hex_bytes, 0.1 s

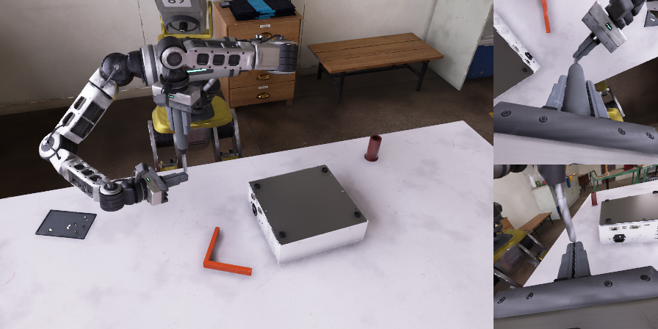R -182 808 892, 81 17 56, 57 1 -82, 2. L -173 637 897, -1 100 0, -90 -1 43, 30. Base. Camera 1710, 0 65 76, 100 0 0

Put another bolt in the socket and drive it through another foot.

800800800800800800FF58017FF80C7FE8006D1FFD800800800
